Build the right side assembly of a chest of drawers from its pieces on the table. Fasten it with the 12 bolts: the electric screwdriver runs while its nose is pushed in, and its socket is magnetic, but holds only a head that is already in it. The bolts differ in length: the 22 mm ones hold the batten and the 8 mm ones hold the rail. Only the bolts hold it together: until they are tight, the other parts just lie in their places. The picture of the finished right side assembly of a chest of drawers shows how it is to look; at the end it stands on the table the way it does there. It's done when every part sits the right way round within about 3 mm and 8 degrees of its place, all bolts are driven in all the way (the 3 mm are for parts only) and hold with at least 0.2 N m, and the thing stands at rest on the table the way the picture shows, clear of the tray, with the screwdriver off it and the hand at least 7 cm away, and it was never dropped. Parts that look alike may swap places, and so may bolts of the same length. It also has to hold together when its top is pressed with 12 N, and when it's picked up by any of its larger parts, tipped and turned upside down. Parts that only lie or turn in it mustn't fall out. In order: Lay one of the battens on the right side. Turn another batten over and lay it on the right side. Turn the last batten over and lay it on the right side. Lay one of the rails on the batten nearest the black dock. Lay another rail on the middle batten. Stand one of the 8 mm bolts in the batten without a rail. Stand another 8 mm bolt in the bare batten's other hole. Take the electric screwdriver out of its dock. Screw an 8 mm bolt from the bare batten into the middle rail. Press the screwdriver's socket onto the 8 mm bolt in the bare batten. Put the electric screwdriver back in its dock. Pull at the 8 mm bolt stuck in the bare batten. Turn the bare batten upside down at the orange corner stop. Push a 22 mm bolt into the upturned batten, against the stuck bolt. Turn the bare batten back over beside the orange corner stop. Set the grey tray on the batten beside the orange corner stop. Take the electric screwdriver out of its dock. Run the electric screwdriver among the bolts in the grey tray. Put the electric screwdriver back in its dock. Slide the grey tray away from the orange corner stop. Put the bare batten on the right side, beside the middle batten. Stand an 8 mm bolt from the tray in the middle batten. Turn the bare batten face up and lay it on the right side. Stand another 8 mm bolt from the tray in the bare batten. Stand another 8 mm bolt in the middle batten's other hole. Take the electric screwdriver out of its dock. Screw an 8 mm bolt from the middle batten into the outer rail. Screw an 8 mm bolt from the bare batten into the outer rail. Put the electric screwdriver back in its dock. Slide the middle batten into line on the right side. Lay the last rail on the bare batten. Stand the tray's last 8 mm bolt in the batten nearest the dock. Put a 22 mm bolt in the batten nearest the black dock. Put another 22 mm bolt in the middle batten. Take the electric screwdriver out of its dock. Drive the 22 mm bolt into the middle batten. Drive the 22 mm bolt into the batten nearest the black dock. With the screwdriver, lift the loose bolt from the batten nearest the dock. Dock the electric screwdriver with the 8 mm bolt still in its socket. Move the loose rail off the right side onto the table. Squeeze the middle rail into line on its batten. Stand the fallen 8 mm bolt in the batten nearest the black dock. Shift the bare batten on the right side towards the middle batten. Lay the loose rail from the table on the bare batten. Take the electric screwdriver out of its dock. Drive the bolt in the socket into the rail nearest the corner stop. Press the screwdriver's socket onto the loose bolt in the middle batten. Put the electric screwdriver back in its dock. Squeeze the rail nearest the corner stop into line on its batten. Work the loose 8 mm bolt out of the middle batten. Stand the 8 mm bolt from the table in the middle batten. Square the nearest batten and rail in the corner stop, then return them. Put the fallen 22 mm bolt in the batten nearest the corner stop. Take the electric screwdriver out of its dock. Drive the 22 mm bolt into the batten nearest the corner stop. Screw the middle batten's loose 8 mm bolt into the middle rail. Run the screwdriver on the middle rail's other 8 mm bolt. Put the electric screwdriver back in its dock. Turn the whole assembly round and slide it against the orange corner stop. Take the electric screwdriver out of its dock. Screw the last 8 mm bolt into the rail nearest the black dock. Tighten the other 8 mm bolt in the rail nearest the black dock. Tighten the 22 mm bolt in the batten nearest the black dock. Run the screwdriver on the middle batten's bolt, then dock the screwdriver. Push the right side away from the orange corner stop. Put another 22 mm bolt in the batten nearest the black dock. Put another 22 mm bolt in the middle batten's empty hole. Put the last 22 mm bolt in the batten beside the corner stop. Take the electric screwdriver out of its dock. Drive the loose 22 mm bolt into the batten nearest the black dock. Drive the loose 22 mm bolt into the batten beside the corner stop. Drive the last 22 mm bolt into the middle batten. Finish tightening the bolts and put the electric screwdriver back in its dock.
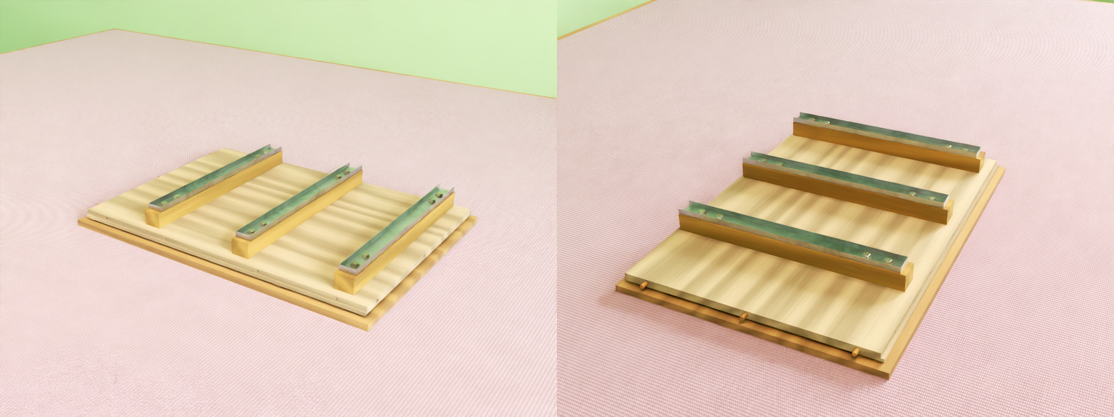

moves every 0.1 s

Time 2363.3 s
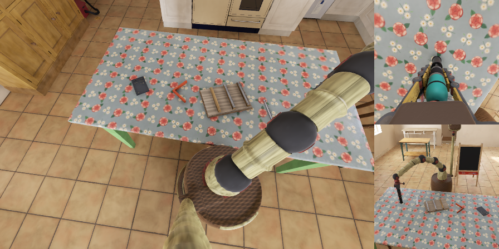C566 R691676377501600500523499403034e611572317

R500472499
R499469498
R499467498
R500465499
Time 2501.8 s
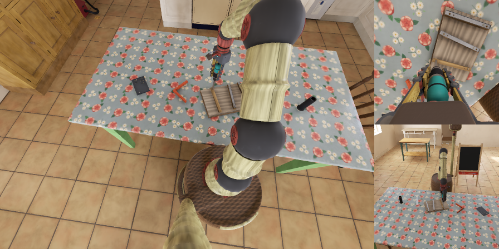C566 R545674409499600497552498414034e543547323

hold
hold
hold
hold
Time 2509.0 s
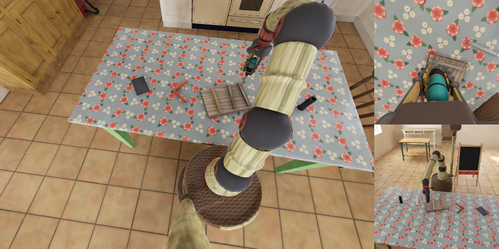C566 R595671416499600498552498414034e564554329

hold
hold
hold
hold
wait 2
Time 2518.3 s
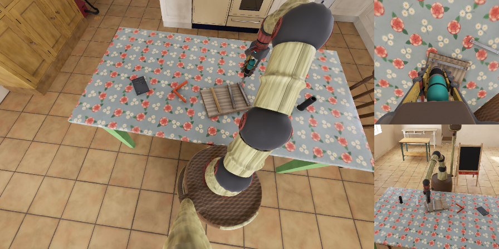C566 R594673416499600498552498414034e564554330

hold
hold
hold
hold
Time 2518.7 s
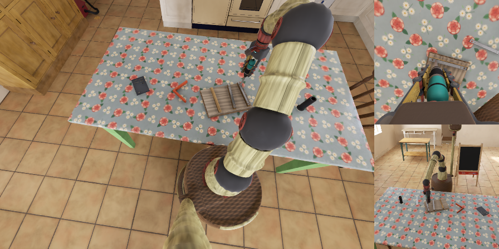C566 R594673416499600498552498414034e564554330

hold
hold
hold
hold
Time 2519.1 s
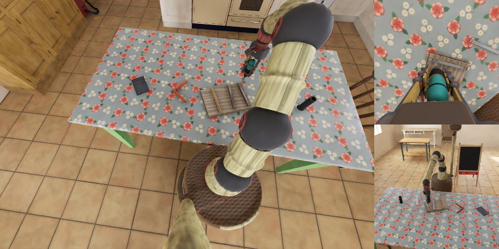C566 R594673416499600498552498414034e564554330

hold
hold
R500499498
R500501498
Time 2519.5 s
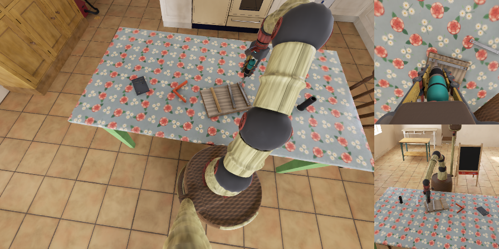C566 R594673416499600498552498414034e564555330

R500503498
hold
R500503498
hold
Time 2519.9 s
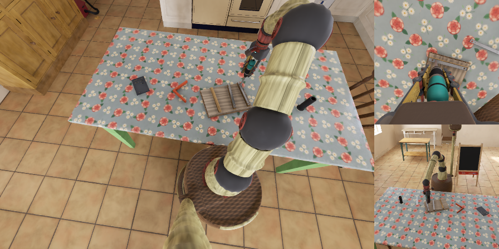C566 R594674416499600498552499414034e564555331

R499502498
hold
R499502498
R499503498
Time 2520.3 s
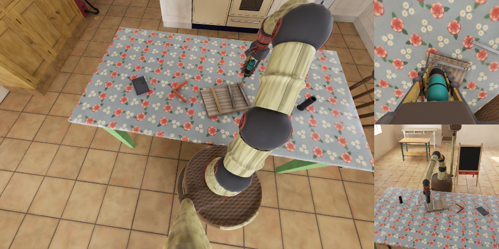C566 R594674416499600498552499414034e564555331

hold
R499502497
hold
hold
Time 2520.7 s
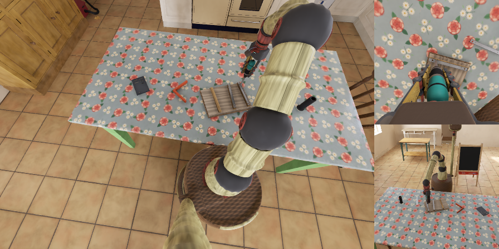C566 R594674416499600498552499414034e564555331

R499503498
hold
hold
R499502497
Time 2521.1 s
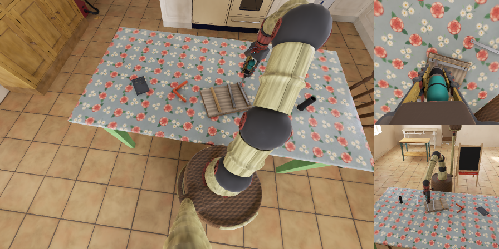C566 R594675416499600498552499414034e564555331

hold
hold
R499503498
hold
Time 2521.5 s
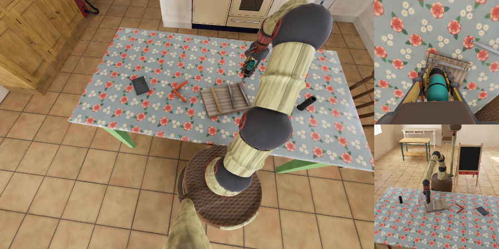C566 R594675416499600498552499414034e564555331

hold
R499502497
hold
hold
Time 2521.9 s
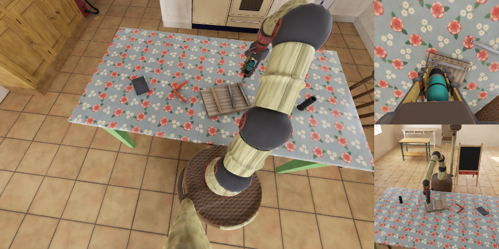C566 R594675416499600498552499414034e564555331

R499503497
hold
hold
hold
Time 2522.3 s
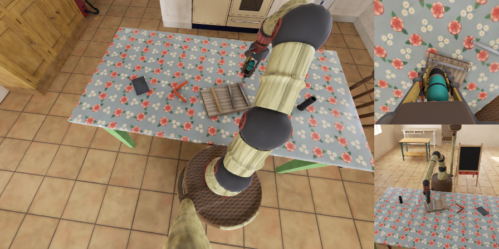C566 R594675416499600498553499415034e565555331

hold
hold
hold
hold
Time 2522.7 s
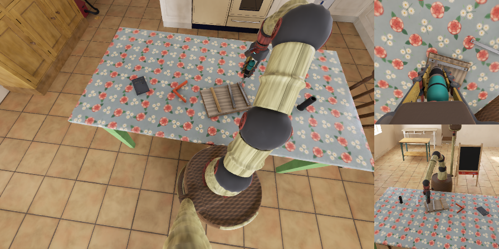C566 R594675416499600498552499414034e564555331

hold
hold
R499501498
R500499498
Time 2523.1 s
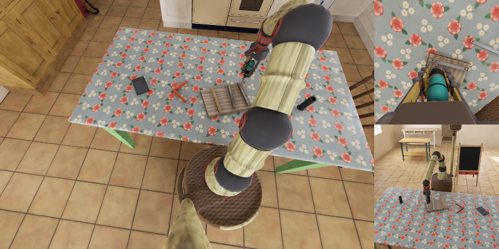C566 R594675416499600498552499414034e565555331

R500499498
hold
hold
R499500497
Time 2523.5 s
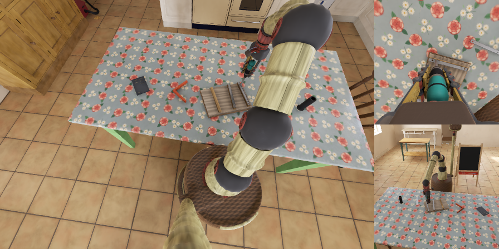C566 R594675416499600498552499414034e565555331

R500500496502500500500
R500501494503500500500
R501501493504500500500
R501501492504500500500
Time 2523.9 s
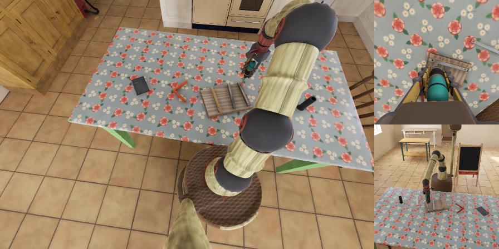C566 R594675415498600502552503415034e565553328

R501501491505500501500
R501502490506500501500
R501501490506501501500
R501501489506502501500
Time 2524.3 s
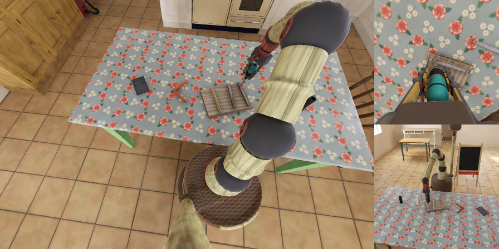C566 R595675412496599512552512416034e565550322

R502502489507501502500
R502503488507500502500
R501503488507500501500
R501503488507500501500
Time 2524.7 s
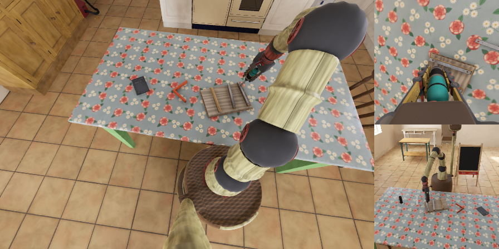C566 R596676408493597522551523417034e565547315

R501503488507500501500
R502503489506500501500
R501503489505500501500
R501504490505500501500
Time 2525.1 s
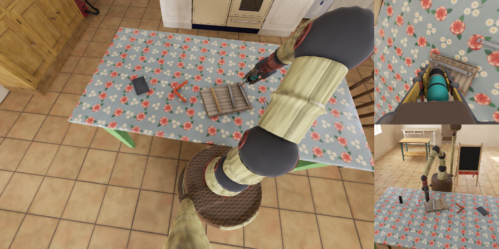C566 R597677404490593536551536421034e566545309

R501504490504500501500
R501503491503500501500
R501503493501500500500
R500502495
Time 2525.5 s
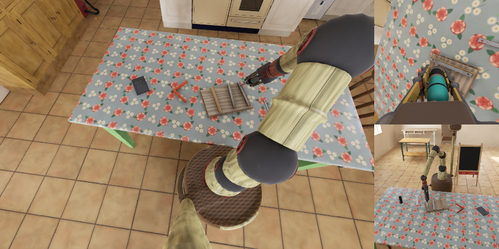C566 R598678401488589543550543425034e566546305

R500500495
R500500494
R500501493
R501500493
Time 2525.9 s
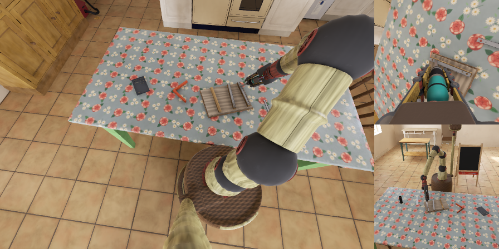C566 R598678400488589543550543425034e566546304

R501499494
R500497494
R500494495
R499490496
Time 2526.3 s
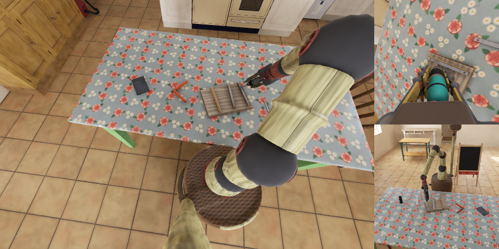C566 R599678398488590542550542424034e566545303

R500486497
R500486497
R500489498
hold
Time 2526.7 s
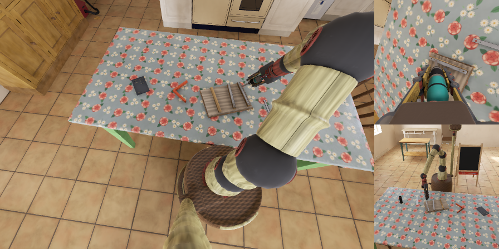C566 R599673397489590542550541424034e564543301

hold
hold
hold
hold
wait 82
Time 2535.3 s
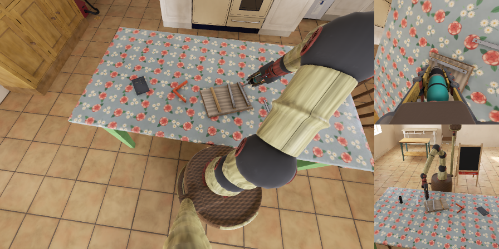C566 R599673397489590541550541424034e564543301

R500494498
R501490498
R506485497499501500500
R512483495497502499500
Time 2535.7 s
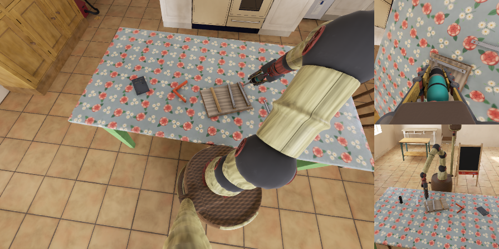C566 R601670397489591541549540423034e564542300

R521480494496503499500
R528479492495504499500
R535480490494505499500
R538482489493505498500
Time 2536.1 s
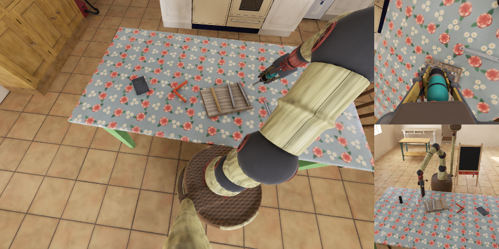C566 R613662394492594534545534417034e566540299

R540484489492505498500
R541485490492506499500
R542486490493506499500
R542486489493505498500
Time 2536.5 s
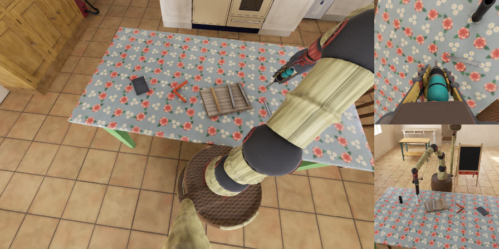C566 R631657390496597524539524411034e573541302

R542485489493505498500
R542485489492505499500
R543486489492505499500
R544487489492505499500
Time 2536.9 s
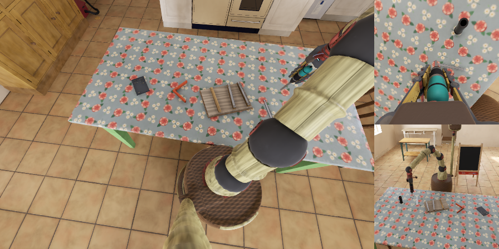C566 R649652386498599513532513406034e581545306

R544487488493505499500
R544487488493505499500
R543488489493504500500
R543490490494504500500
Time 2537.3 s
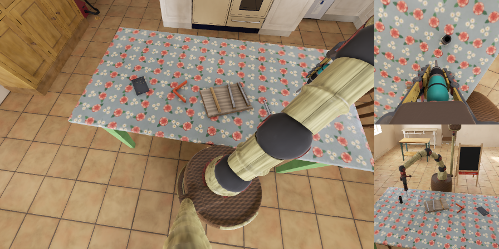C566 R667648381498600502526503403034e592552311

R540492491495503499500
R536494491497502499500
R532496491498501499500
R529499491
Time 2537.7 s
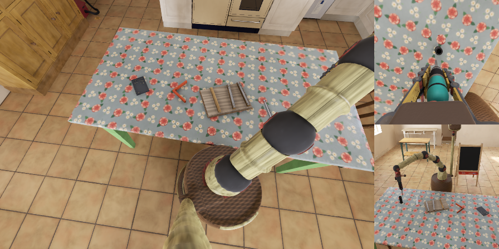C566 R683647378498600498523498403034e602560314

R525501493
R521502494
R515500496
R509499497
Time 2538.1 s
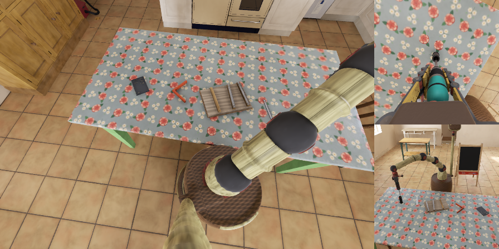C566 R691648376499600498523498403034e608566315

R504497498
hold
hold
R499497498
hold
